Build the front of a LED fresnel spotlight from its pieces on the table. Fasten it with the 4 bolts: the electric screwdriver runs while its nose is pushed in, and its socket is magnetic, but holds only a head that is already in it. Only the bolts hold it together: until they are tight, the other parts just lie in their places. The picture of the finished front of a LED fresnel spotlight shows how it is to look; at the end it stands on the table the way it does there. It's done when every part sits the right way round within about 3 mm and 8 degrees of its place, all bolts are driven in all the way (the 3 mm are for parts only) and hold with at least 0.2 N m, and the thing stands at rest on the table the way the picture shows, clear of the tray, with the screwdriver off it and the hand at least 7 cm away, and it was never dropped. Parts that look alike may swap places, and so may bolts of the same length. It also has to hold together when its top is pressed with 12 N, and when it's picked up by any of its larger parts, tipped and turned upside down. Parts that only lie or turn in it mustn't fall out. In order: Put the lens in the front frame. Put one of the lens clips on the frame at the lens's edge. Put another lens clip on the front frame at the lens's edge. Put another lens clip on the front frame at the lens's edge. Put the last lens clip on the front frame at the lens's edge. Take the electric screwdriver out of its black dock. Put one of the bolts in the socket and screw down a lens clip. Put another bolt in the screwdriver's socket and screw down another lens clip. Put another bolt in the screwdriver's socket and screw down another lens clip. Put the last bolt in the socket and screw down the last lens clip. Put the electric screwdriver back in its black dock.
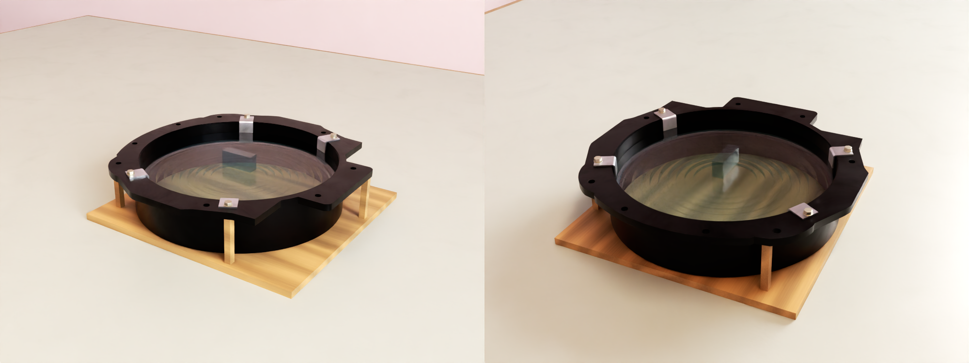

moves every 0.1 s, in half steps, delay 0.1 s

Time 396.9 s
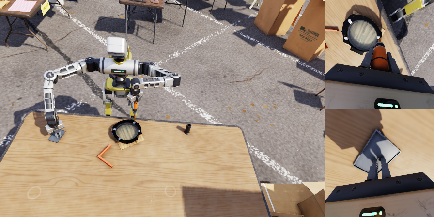C547 R349848480502600497581500559011e335761545 L487789517500600501569499573037e555738542

R500502500500500500497
hold
hold
hold
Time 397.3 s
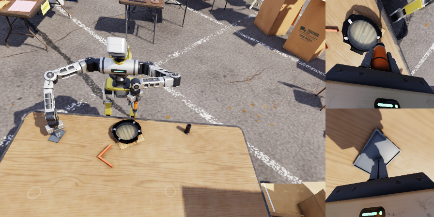C547 R349848480502600497581500559002e335761545 L487789517500600501569499573037e555738542

hold
R500500500500500500508
hold
hold
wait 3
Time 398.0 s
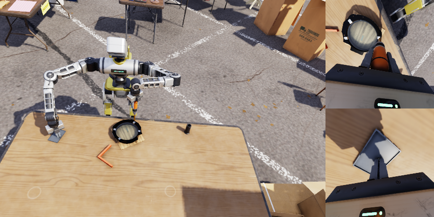C547 R350848480502600497581500559002e335761545 L487789517500600501569499573037e555738542

hold
hold
R500502500500500500508
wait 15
R500498500500500500490 L498496498
R500486502 L494492490
R502470502500492500500 L485486479500498500500e482486489
R510456500500472502500e496476504 L472478463500494500500
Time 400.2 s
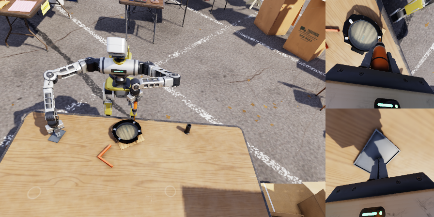C547 R350846480502600497580500560002e335761545 L486788516500600501568499573037e554738541

R522456501502448502500 L460470446498492500500
R532472503506424504500 L453464430498490500500
R538490504506408508500 L449460424500490502500
R540496502504402508500 L447460426500490502500
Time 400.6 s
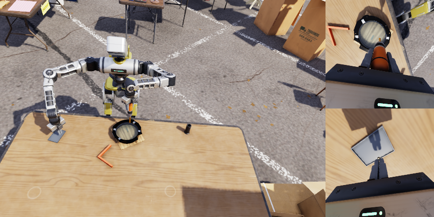C547 R354839480501600499555500584002e335757545 L479783506501600501564499576037e544734535

R540496502502402508500 L449464432498492500500
R538496502500400508500e508490488 L458472446498492500500
R538496500498400508500 L470484461498494500500
R540496500496400508500 L487502479
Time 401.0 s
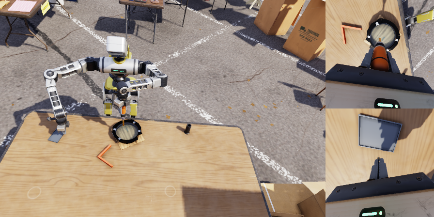C547 R362838481494600499485500599002e337756542 L469776492500600501559499581037e530731528

R542496502496400508500 L496512494
R542494500494400506500
R544496500494402504500e500492500
R542498500492402504500 Le498504504
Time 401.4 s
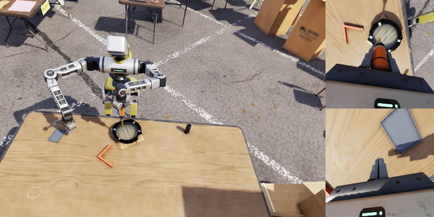C547 R371837481493599490423500563002e338756541 L467778489500600500558500581037e527731527

R544496500492400502500e498496504 L500498500
R544496500492400500500
R546492498490400498500
R546498504492400498500
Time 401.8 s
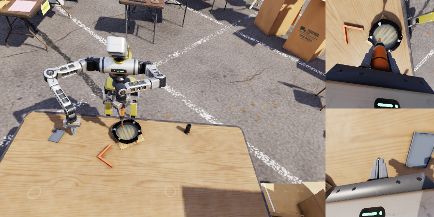C547 R380836480501598482400501496002e337755542 L467778489500600500558500581037e527732527

R548496504492400496500
R548496504492400496500
R546496506492400494500e508504488
R546496508494400492500
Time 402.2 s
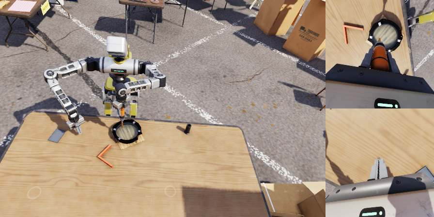C547 R392836481519597484435500424002e337756542 L467778489500600500558500581037e527732527

R552494508496400490500
R562496511499402484500
R578492511499406476500
R598488514503418466500
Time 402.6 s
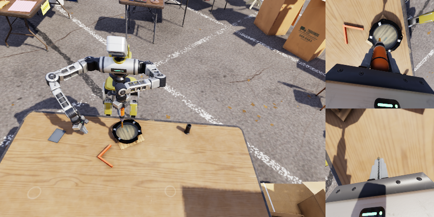C547 R401835483533595499493501400002e341759537 L467778489500600500558500581037e527731527

R613486517508434458500
R621484517514456453500
R621482515520474451500
R621480515522488451500e563550471
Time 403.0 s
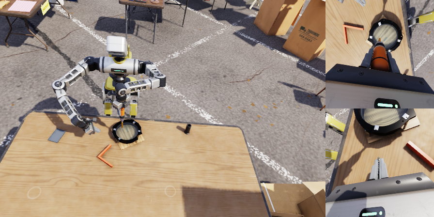C547 R427831486557578527543500410002e353768528 L467778489500600500558500581037e527731527

R620480513524496451500
R618480511524500453500
R610480509522502455500
R594486508520502461500
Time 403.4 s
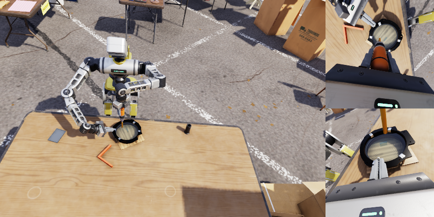C547 R453827489578548541546500411002e368779523 L467778489500600500558500581037e527732528

R568494505515500471500
R536506501507500484500
R512514500
R502512500
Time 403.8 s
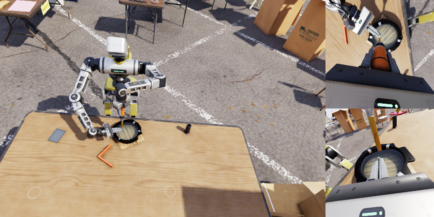C547 R465826490585530544546500411002e380788523 L467778489500600500558500581037e527732528

hold
hold
hold
hold
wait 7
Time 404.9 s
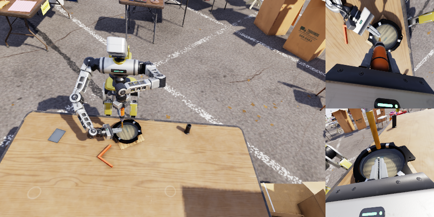C547 R465828490585530544546500411002e381789523 L467778489500600500558500581037e527732528

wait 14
L498502502
L494508502
L490514502
L490518504
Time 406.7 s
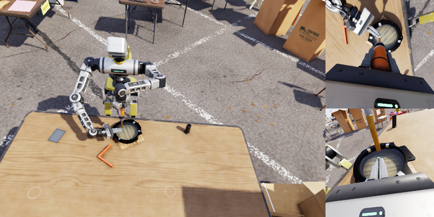C547 R465828490585530544546500411002e381789523 L466779489500600500558500581037e527732527

L492518504
L496512502
R500498500 L498508500
L500506502
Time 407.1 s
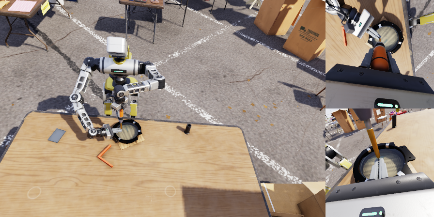C547 R465828490585530544546500411002e381789523 L465783490500600500558500581037e526734526

hold
L500500500
hold
hold
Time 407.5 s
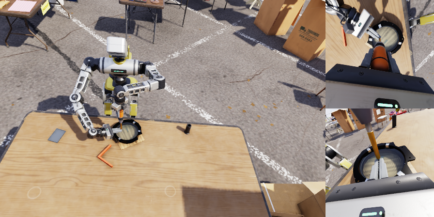C547 R465828489585530544546500411002e381789523 L465784490500600501558500581037e526735526

hold
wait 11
L500498502500508500500
L500498502500522500500
L500500502500532500500
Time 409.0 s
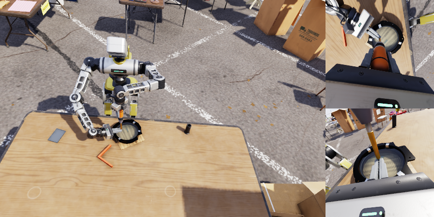C547 R465828489585530544546500411002e381789523 L464784490500600500560499580037e526735526

L500500500500536500500
L500498500500536502500
L500496500500534502500
L500496502500534500500
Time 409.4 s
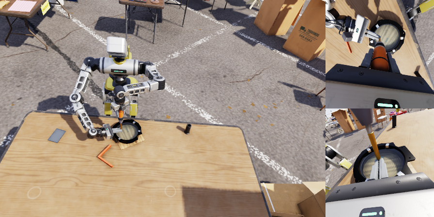C547 R465828489585530544546500411002e381789523 L465784490500600500578500563037e526736526

L500498502500536500500
L500498502500536500500
L500496500500536500500
L500496500500536500500e500498502
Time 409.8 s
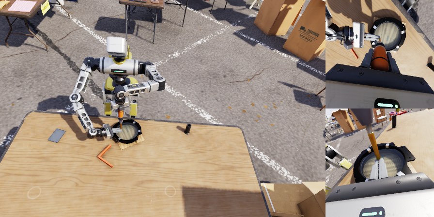C547 R465828489585530544546500411001e381789523 L465784490500600500590500543037e527737526

L500496500500534500500
L500496500500534500500
L500496500500536500500
L500498500500536500500
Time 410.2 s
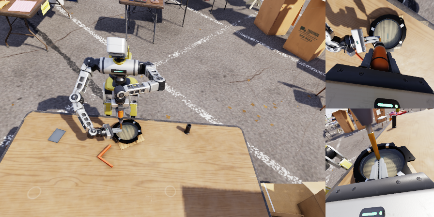C547 R465828489585530544546500411002e381789523 L465784490500600500599500516037e527737526

L500498500500534500500
hold
L500496500500494500500
L500496500500474500500
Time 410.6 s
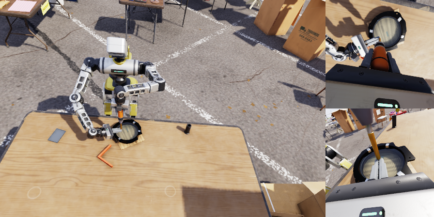C547 R465828489585530544546500411001e381789523 L465784490500600500600500494037e527738525

L500496500500466500500
L500498500500474500500
L500500500500488500500
L500500502500496500500
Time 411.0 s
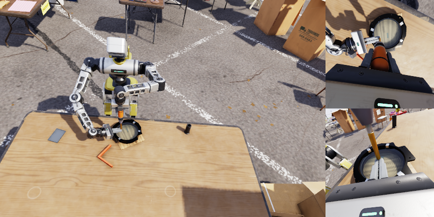C547 R465828489585530544546500411001e381789523 L465784490500600501599500513037e527738526

hold
L500496500
L500494500
L500492500
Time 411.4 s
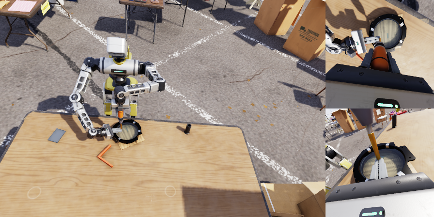C547 R465828490585530544546500411001e381789523 L465784490500600501599500514037e527738526

hold
hold
hold
hold
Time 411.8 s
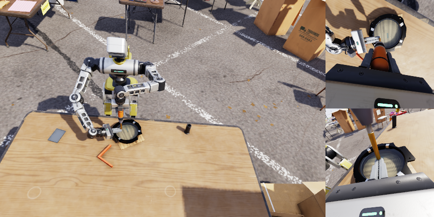C547 R465827489585530544546500411001e381789523 L465784490500600501599500514037e527738526

hold
hold
hold
hold
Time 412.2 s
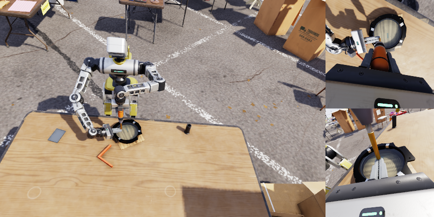C547 R465828489585530544546500411001e381789523 L465784490500600501599500514037e527738526

hold
hold
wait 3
R500502502500500500514
R500502502500500500508
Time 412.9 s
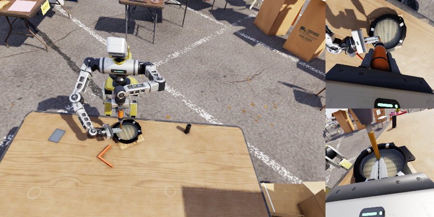C547 R465828489585530544546500411001e381789523 L465784490500600501599500514037e527738526

hold
hold
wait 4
L500496502
R496498498 L500486502
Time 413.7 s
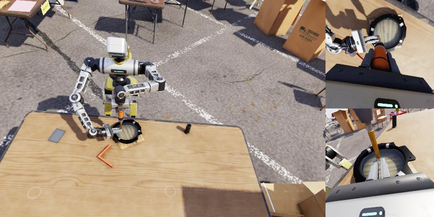C547 R465828490585530544546500411008e381789523 L465783490500600501599500514037e527738526

R490496494500500500503 L500476500
R480492489 L500472500
R475490487 L500474500
R478492491 L500482500
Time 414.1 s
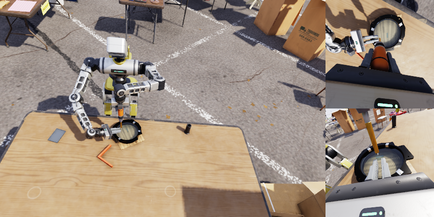C547 R463827488585530544546500411011e380789523 L465780490500600501599500514037e526736526

R488496496
R494498498
hold
hold
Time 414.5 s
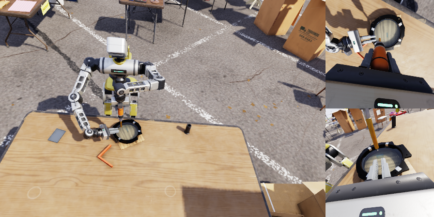C547 R459826487585530544546500411011e379788523 L465778490500600501599500514037e526735526

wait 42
R496498498 L504498502
R486494493 L514500503
R468488489 L532506503
R449480484 L552512504e547504516
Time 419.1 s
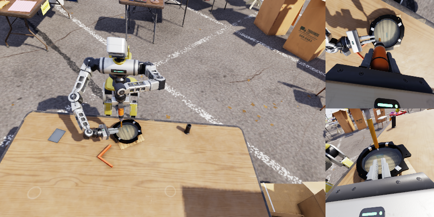C547 R458826486585530544546500411011e379787523 L466778490500600501599500514037e527735526

R430474493 L570518505
R417468515e423476517 L584520507
R413468532 L592524508
R414470538 L590522508
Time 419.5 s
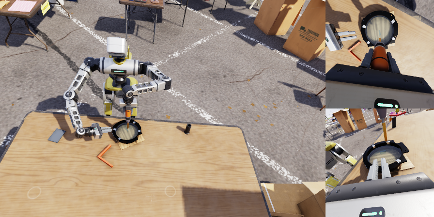C547 R445820486585530543546500411011e369784525 L480783491500600501599500514037e539738531

R424474535 L578520507
R437478529 L562516505
R453484522 L546512504
R469490515 L530508503
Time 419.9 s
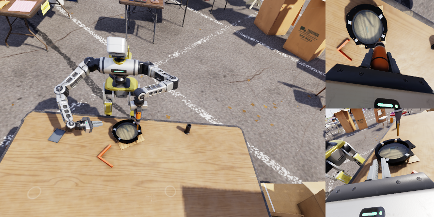C547 R429815493585530543545500411011e352780532 L497787492500600501599500514037e552742538

R484494507 L516502501
hold
hold
hold
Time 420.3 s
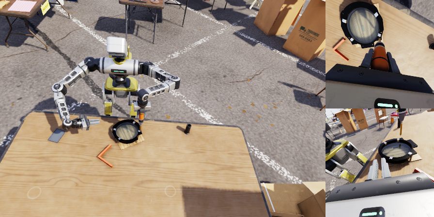C547 R424813495585530544546500411011e349779535 L501789492500600501599500514037e554743540

hold
hold
R500500502
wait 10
L500500504
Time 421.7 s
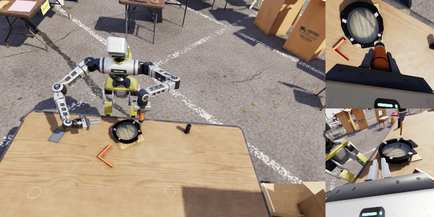C547 R424813495585530544546500411011e349779535 L501789492500600501599500514037e554743540

L500504510
L499508516
L497510516
L498510512
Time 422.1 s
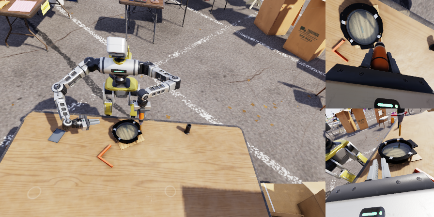C547 R424813495585530544546500411011e349779535 L501790495500600501599500514037e555744540

L498508506
L500508502
L500508500
L500506502
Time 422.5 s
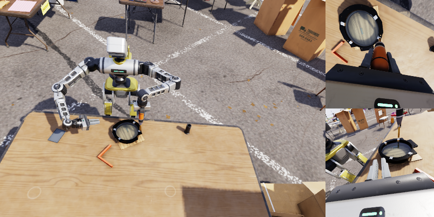C547 R424813495585530544546500411011e349779535 L500793496500600501599500514037e556745541

hold
L500498500
hold
hold
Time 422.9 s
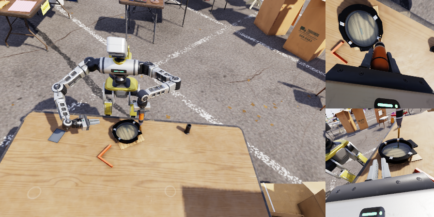C547 R424813495585530544546500411011e349779535 L501794496500600501599500514037e556745541

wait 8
L500498500
L500500500
hold
L500500500
hold
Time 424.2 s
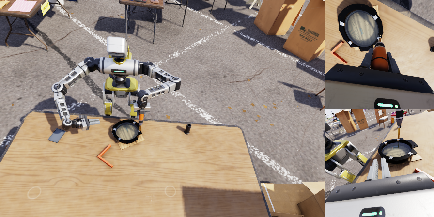C547 R424813495585530544546500411011e349779535 L500794496500600501599500514037e556745541

hold
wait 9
L500496502
hold
L500494502
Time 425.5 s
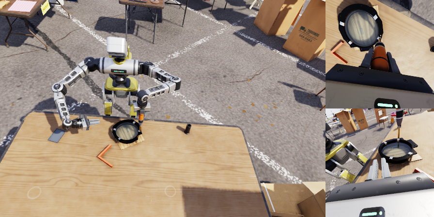C547 R424813495585530544546500411011e349779535 L500794496500600501599500514037e556745541

hold
L500498500
L500500500
hold
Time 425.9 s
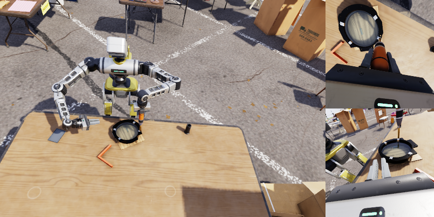C547 R424813495585530544546500411011e349779535 L501794496500600501599500514037e556745541

L500500500
hold
hold
hold
hold
hold
hold
hold
hold
hold
hold
hold
L500498500
L500496500
hold
hold
L500498500
hold
L500500500
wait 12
L500498498
L500496498
Le500492502
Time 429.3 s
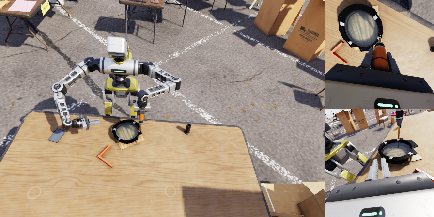C547 R424813495585530544546500411011e349779535 L501794496500600501599500514037e556746541

hold
hold
L500500500
hold
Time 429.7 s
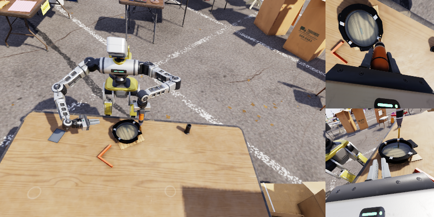C547 R424813495585530544546500411011e349779535 L501794496500600501599500514037e556745541

L500500500
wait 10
L500500500
L500502500
L500504500
L500506500
L500508500
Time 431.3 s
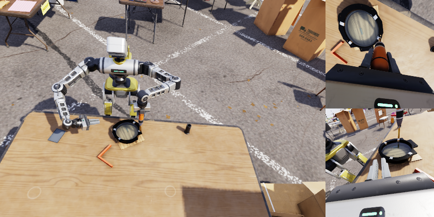C547 R424813495585530544546500411011e349779535 L500794496500600501599500514037e556745541

L500508502
hold
L500506500
L500508500
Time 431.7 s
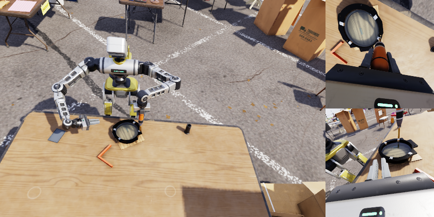C547 R424813495585530544546500411011e349779535 L500795496500600500599500514037e556745541

hold
hold
hold
hold
